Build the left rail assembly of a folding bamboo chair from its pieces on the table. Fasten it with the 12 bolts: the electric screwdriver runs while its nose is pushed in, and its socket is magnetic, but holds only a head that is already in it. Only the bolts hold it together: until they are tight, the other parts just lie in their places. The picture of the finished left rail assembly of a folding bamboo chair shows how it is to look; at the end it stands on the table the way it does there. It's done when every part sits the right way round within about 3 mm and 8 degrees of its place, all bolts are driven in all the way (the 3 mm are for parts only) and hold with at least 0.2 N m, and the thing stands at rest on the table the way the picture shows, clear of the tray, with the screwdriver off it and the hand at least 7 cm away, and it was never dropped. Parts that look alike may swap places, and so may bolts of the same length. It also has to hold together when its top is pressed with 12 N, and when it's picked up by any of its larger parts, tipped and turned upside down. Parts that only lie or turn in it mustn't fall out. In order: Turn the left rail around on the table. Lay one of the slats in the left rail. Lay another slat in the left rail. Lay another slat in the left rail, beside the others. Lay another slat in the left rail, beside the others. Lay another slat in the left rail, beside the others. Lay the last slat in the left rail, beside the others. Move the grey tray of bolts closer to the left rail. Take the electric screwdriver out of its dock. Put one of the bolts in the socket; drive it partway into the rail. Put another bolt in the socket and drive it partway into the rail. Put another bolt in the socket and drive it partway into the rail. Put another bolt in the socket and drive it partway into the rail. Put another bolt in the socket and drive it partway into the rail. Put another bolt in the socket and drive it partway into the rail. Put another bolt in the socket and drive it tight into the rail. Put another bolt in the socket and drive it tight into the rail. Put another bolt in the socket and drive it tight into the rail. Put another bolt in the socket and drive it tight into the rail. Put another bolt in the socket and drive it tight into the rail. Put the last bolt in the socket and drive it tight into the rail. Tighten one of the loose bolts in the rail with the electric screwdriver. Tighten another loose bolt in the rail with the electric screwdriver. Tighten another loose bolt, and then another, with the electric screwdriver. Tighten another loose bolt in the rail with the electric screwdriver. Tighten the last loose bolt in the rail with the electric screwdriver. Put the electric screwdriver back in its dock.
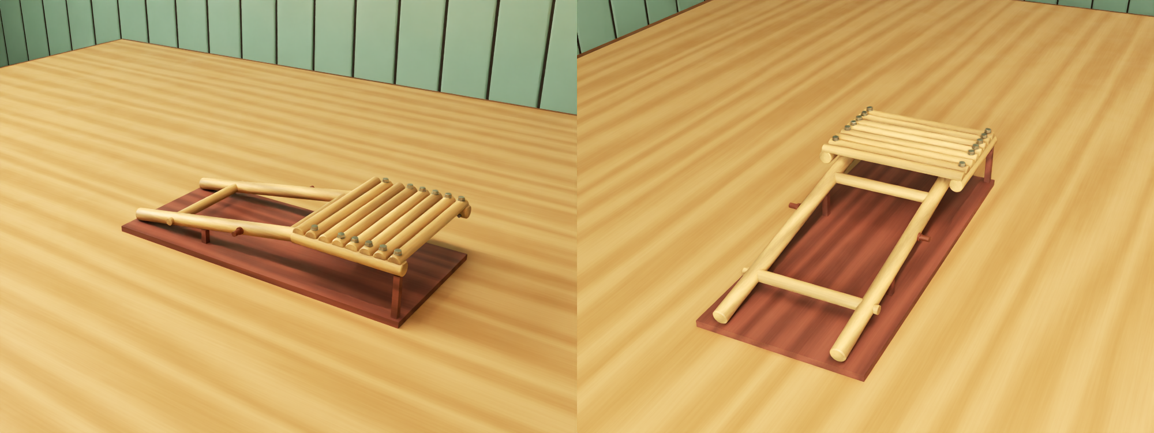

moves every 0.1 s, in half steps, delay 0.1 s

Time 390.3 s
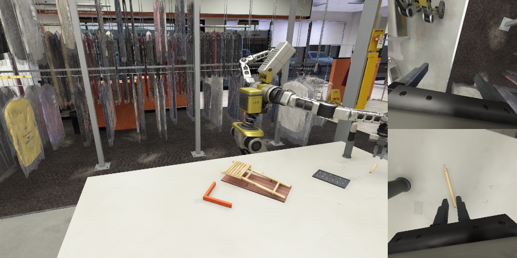C520 R751643510500600501565500424020e682579530 L682558775500600500474500597110e616527762

R498556502
R498542502
R500526500
R500516500
